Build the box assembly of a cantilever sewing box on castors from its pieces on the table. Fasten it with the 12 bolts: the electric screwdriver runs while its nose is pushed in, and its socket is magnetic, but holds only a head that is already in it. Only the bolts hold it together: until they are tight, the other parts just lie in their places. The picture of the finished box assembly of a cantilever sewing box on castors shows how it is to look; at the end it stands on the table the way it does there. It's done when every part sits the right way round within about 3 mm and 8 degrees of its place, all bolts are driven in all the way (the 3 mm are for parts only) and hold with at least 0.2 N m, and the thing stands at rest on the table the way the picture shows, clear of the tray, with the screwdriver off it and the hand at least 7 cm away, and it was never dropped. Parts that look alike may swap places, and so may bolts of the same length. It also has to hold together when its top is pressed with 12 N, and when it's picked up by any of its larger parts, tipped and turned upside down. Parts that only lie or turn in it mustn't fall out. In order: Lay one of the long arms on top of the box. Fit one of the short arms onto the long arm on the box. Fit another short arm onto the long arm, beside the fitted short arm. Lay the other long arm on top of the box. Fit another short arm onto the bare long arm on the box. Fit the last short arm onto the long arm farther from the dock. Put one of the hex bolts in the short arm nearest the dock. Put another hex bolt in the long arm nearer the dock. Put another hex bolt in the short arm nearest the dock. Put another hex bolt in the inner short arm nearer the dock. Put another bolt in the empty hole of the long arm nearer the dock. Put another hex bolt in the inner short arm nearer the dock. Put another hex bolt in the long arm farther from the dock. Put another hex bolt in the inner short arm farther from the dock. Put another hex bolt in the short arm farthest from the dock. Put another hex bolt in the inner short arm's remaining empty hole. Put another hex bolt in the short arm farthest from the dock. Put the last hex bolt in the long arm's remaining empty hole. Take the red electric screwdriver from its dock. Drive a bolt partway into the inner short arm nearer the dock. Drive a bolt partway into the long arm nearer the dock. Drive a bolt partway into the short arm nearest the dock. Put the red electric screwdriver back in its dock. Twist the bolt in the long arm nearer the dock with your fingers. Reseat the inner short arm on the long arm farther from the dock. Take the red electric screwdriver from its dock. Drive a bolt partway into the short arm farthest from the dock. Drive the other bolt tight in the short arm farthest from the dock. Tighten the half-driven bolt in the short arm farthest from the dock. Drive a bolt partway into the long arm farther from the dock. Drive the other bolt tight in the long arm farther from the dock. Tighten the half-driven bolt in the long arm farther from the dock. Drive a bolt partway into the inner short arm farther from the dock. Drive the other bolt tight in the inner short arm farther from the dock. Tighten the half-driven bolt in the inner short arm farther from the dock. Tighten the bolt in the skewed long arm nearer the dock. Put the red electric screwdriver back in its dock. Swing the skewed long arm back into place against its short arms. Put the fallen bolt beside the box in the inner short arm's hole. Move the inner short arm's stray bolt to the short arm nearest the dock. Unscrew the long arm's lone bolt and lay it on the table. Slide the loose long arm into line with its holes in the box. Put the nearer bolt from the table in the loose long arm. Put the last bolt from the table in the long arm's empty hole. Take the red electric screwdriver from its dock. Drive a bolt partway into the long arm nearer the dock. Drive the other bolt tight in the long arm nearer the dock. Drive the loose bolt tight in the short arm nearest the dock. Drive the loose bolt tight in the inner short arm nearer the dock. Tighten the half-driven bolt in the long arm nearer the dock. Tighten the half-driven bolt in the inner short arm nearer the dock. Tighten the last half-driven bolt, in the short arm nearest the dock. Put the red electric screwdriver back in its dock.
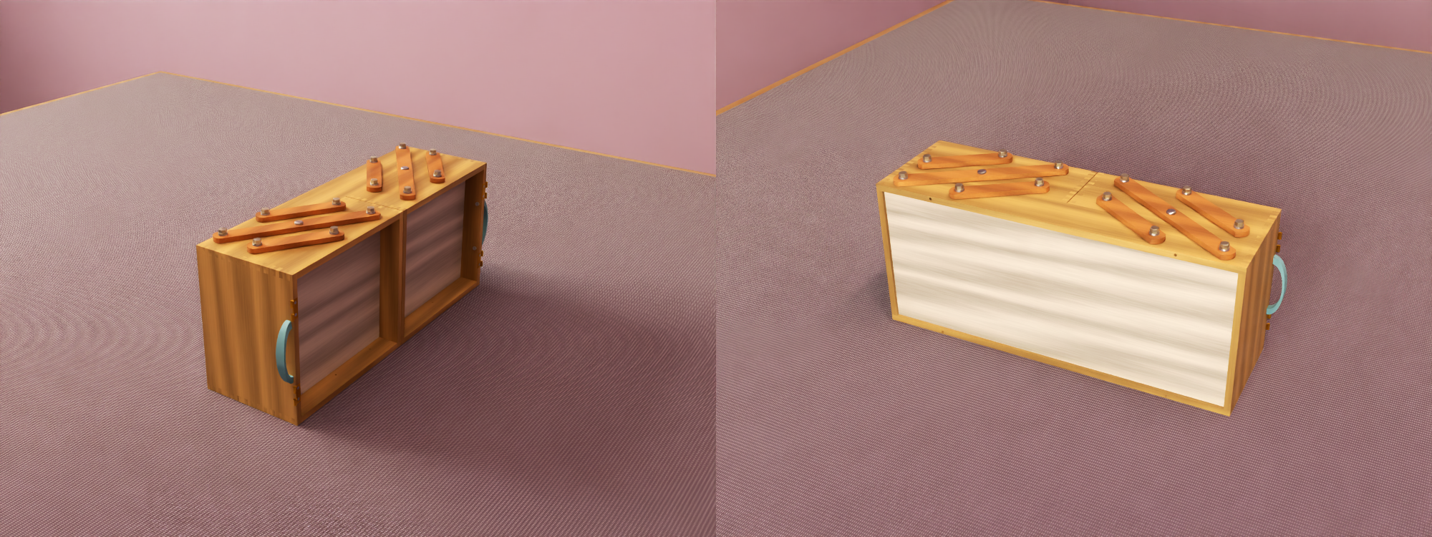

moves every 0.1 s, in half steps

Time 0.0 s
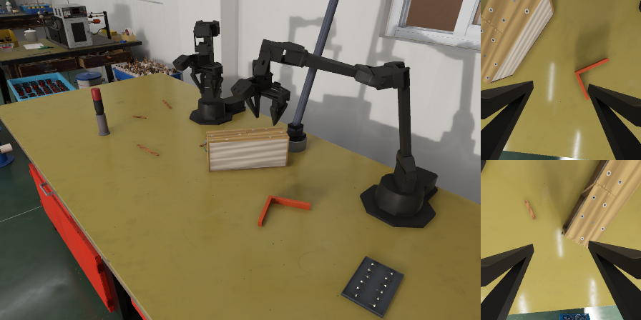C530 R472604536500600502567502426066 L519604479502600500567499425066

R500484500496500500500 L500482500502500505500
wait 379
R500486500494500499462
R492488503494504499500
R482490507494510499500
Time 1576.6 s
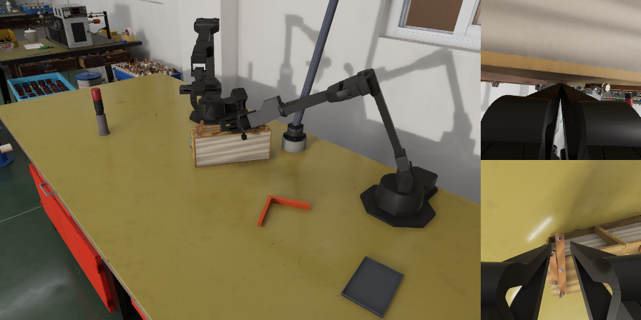C530 R464628548496600500600504508022 L495637542466552578407492465000

R493522501500502500500
R493526501
R494524499
R494520499
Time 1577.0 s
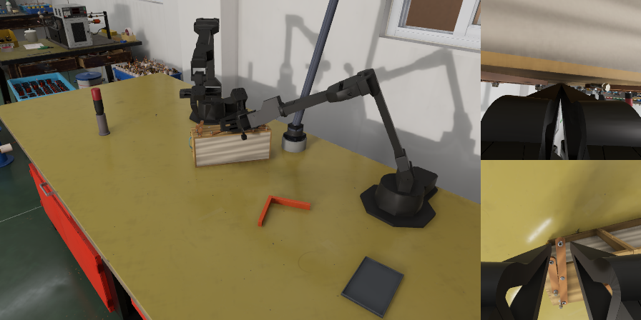C530 R464632549496600501600504508022 L495637542466552578407492465000

R495516498
R494514499
R495510498
R495506498
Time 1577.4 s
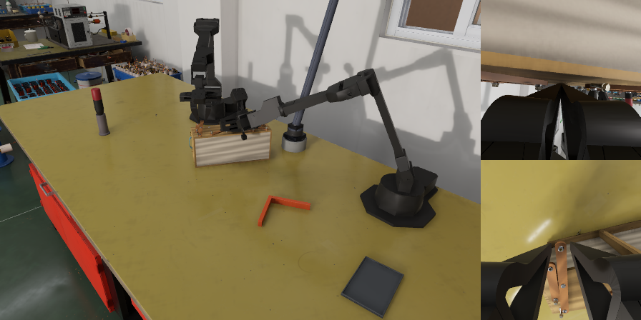C530 R463635549496600501600504508022 L495637542466552578407492465000

hold
hold
hold
R496496500498502499478
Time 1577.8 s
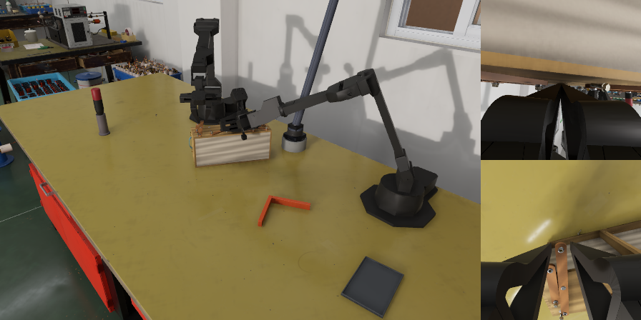C530 R463636549496600501600504508022 L495637542466552578407492465000

hold
hold
hold
hold
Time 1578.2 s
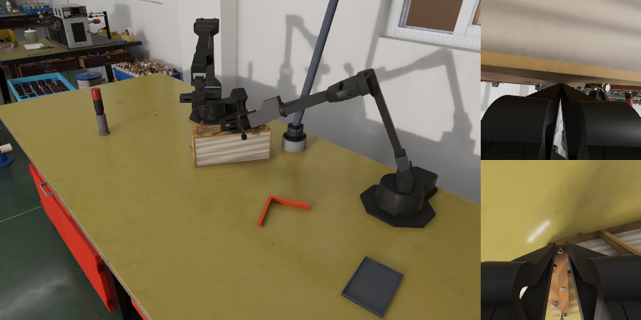C530 R463636549496600501600504508012 L495637542466552578407492465000

hold
hold
hold
hold
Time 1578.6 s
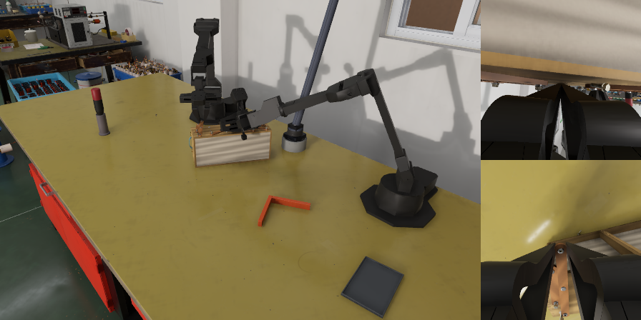C530 R463636549496600501600504508012 L495637542466552578407492465000

hold
hold
hold
hold
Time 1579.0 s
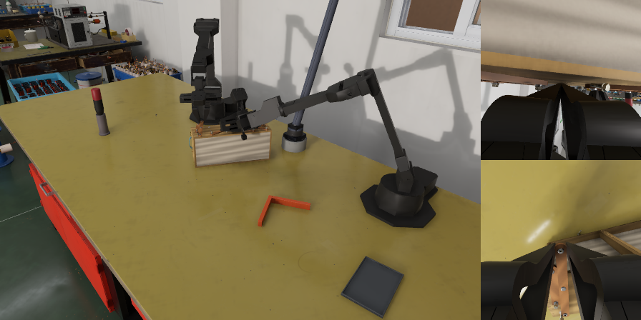C530 R463636549496600501600504508012 L495637542466552578407492465000

R495494498
hold
R495492496 L501508494
R496490494 L501512494496500498500
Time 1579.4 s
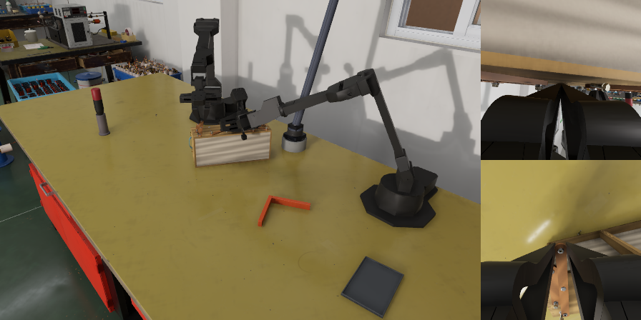C530 R463636549496600501600504508012 L495637542466552578407492465000

R499486493 L501514494
R500482491499500502500 L501518492
R501478492500500500500 L501522492495502498500
R501476492502500501500 L504524491
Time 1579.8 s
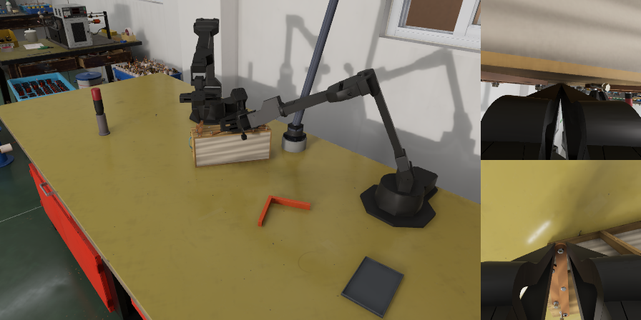C530 R463636549496600503600504508012 L495637542466552578407493465000

R503476493 L504528491
R503476493502500501500 L502530490493500497500
R503474493 L502532490
R502474490
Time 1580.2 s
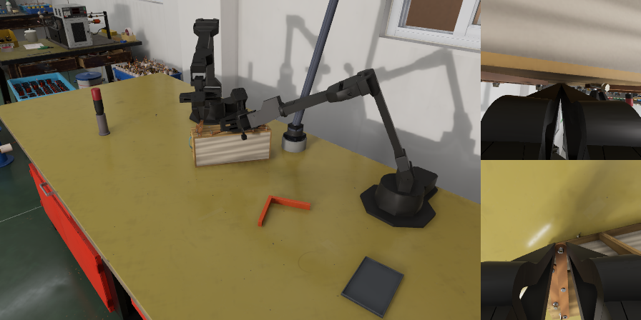C530 R463636549496600506600504508012 L495637542466552578407492465000

R502474490496500500500
hold
hold
hold
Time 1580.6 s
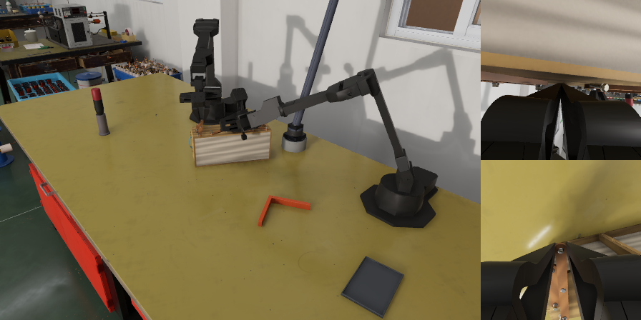C530 R463635550496600508600504508012 L495637542466553578407492465000

hold
hold
hold
hold
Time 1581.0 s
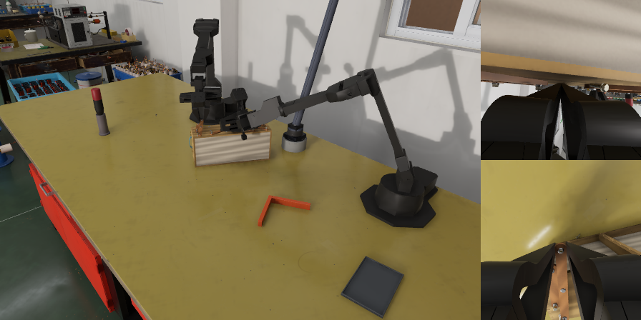C530 R463635550496600508600504508012 L495637542466553578407492465000

hold
hold
hold
hold
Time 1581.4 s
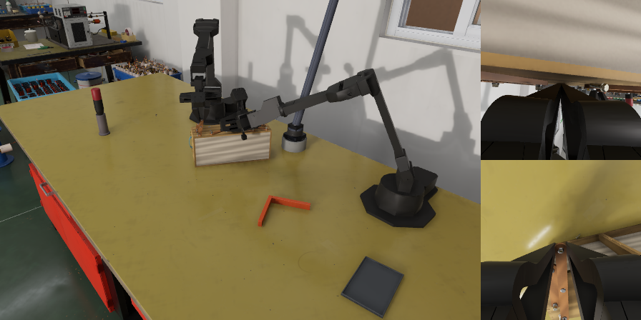C530 R463635550496600508600504508012 L495637542466553578407492465000

hold
hold
hold
hold
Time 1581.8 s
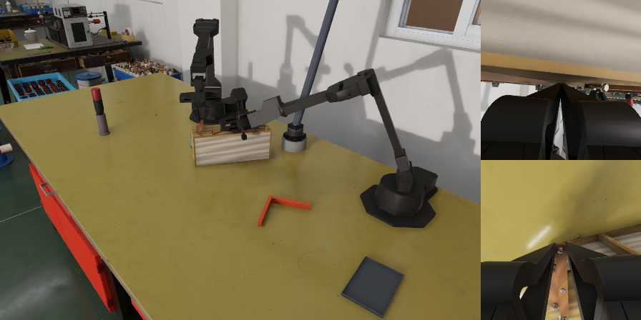C530 R463635550496600508600504508012 L495637543466553578407492465000

hold
hold
hold
hold
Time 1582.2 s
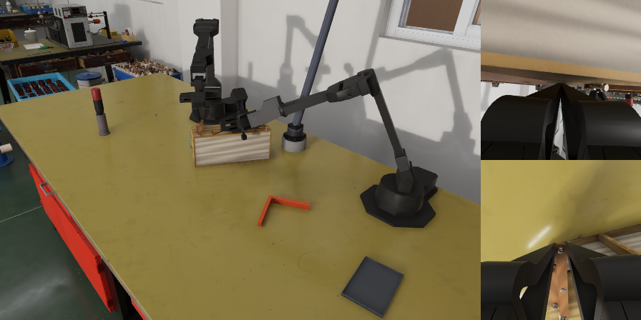C530 R463635550496600508600504508012 L495637543466553578407492465000

hold
hold
hold
hold
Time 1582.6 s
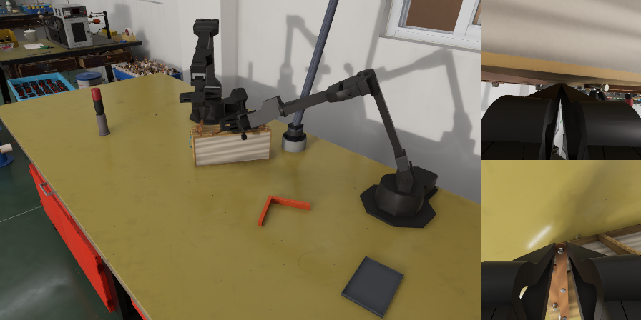C530 R463635550496600508600504508012 L495637543466553578407492465000

hold
hold
hold
hold
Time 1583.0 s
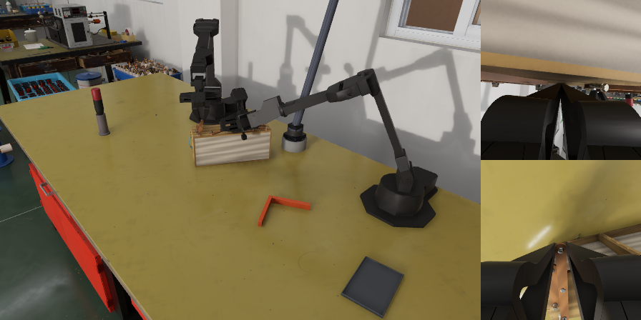C530 R463635550496600508600504508012 L495637543466553578407492465000

hold
hold
hold
hold
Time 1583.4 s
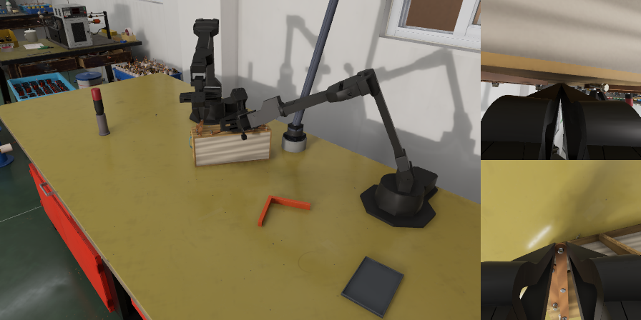C530 R463635550496600508600504508012 L495637543466553578407492465000

hold
hold
hold
hold
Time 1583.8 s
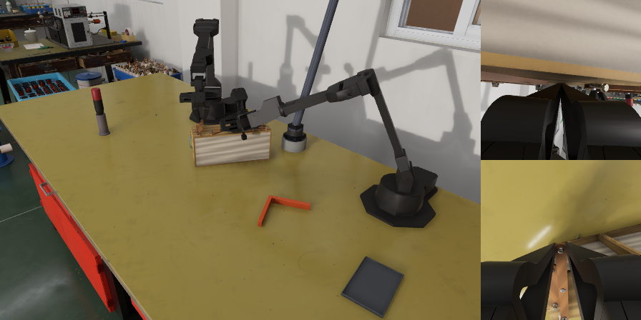C530 R463635550496600508600504508012 L495637543466553578407492465000

hold
hold
hold
hold
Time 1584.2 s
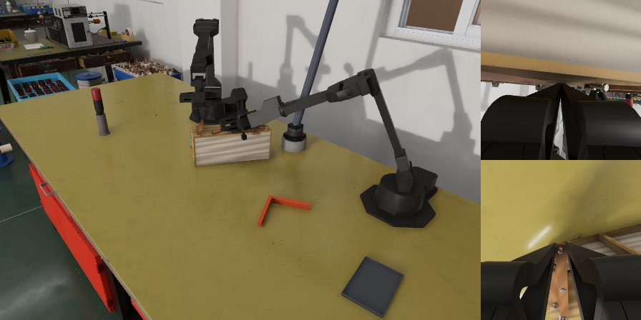C530 R463635550496600508600504508012 L495637543466553578407492465000

hold
hold
hold
hold
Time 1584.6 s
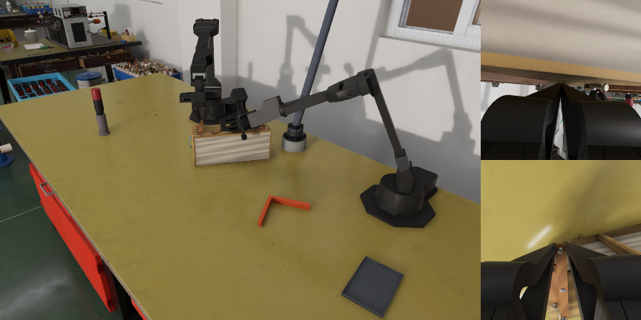C530 R463635550496600508600504508012 L495637543466553578407492465000

hold
hold
hold
hold
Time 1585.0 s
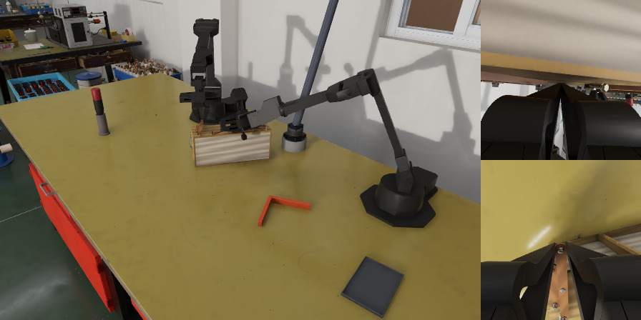C530 R463635550496600508600504508012 L495637543466553578407492465000

hold
hold
hold
hold
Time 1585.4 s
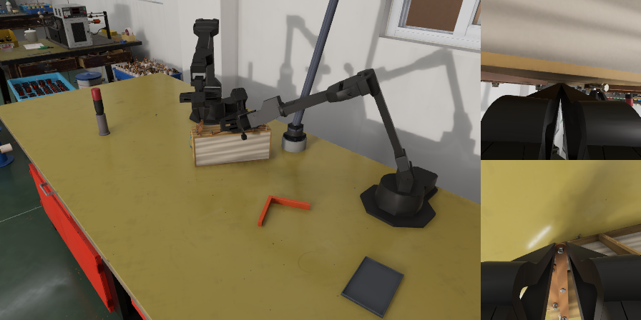C530 R463635550496600508600504508012 L495637543466553578407492465000

hold
hold
hold
hold
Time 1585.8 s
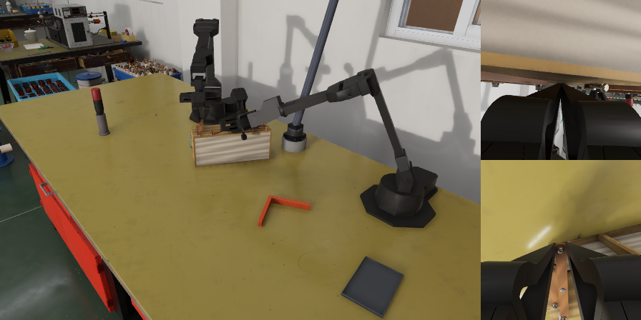C530 R463635550496600508600504508012 L495637543466553578407492465000

hold
hold
hold
hold
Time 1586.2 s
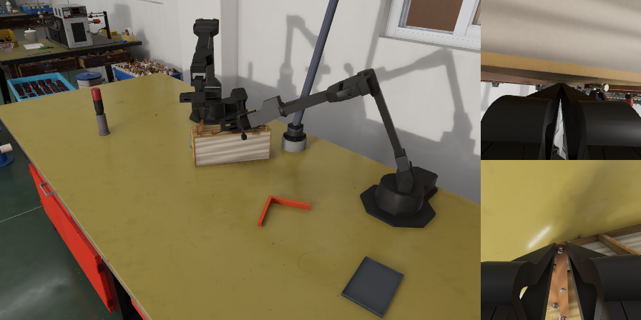C530 R463635550496600508600504508012 L495637543466553578407492465000

hold
hold
hold
hold
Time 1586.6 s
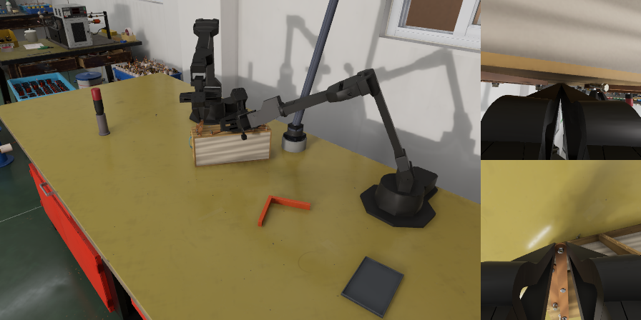C530 R463635550496600508600504508012 L495637543466553578407492465000

hold
hold
hold
hold
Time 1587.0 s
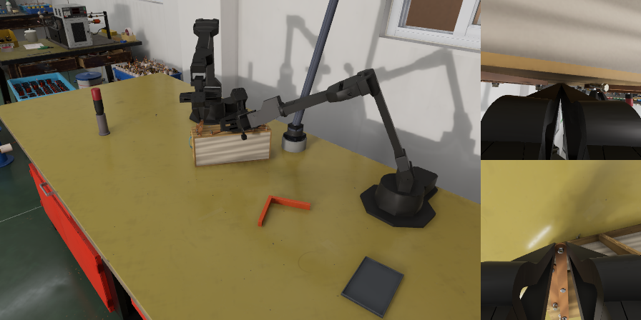C530 R463635550496600508600504508012 L495637543466553578407492465000

hold
hold
hold
hold
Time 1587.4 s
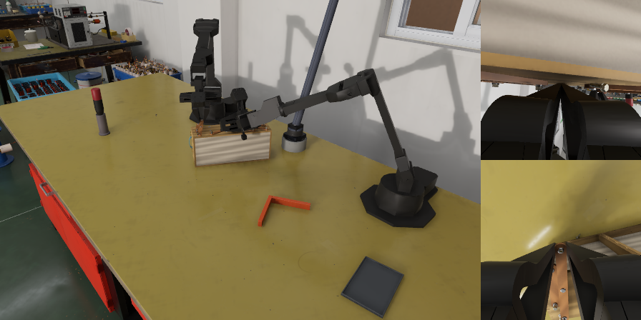C530 R463635550496600508600504508012 L495637543466553578407492465000

hold
hold
R501474487 L503534488
R499470487490500498500 L505536489494500495500
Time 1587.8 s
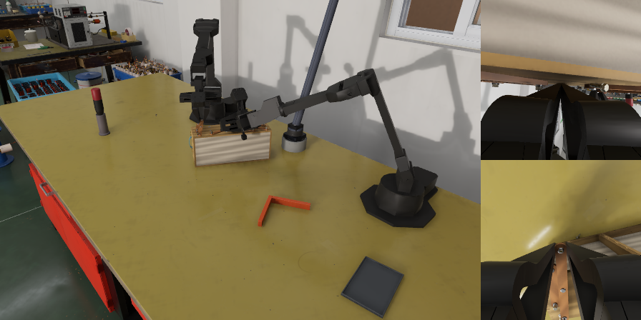C530 R463635550496600508600504508012 L495637543466553578407492465000

R497470488490500493500 L505538489
R497470488491500490500 L506542487
R497472488493502486500 L506544487492500494500
R497472488493502486500 L506548487
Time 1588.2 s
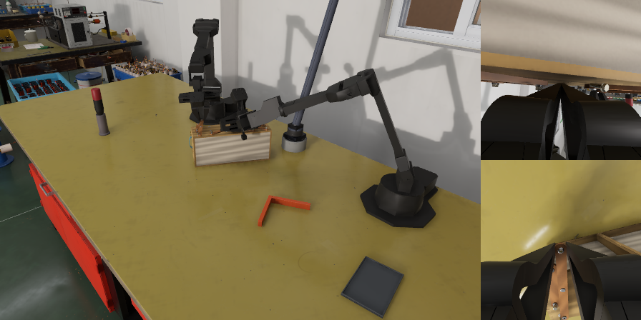C530 R464635550500600509600499508012 L495637543466552578407492465000

R495474487494502484500 L507550485
R494474489492502483500 L507552485490502493500
R494472489492502483500 L507554485
R492472488493504486500
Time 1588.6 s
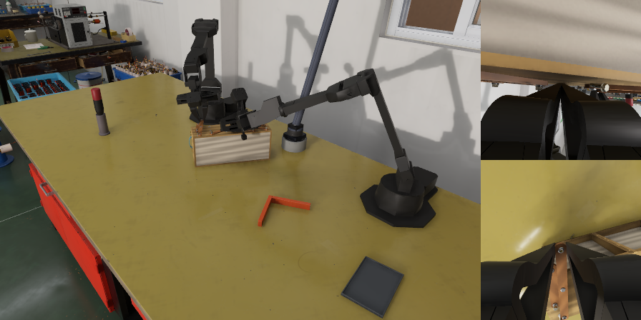C530 R464635550509599509599490507012 L495637543466552578407492465000

R492472488492504488500
R492472488493502490500
R492472488492502492500
hold
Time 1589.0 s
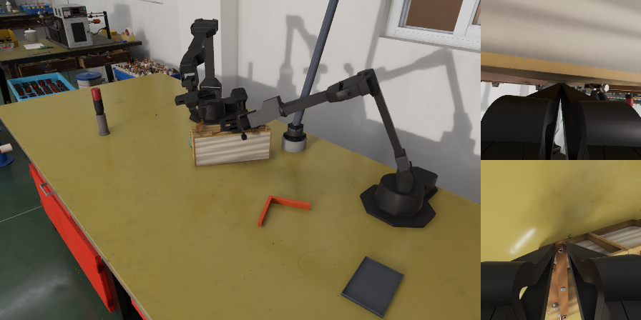C530 R464635550515598510599484507012 L495637543466552578407492465000

hold
hold
hold
hold
